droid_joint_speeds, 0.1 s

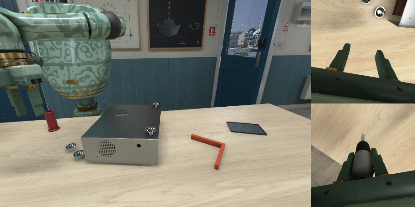R joints 111 54 -99 114 -116 109 58, 430 -244 330, 1 0 -100, 54 84 0, 31. L joints 89 7 -92 63 112 -102 70, 563 38 208, 7 6 -100, 33 94 8, 52. Torso joints 364. Base. Camera 979 330 364, -93 13 -35, 15 99 -1

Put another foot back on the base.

[0.00, 0.00, 0.00, 0.00, 0.00, 0.00, -0.01, 1.00, -0.10, 0.02, -0.01, 0.02, -0.05, -0.15, -0.60, 0.53, 0.000, 0.000, 0.000, 0.00]
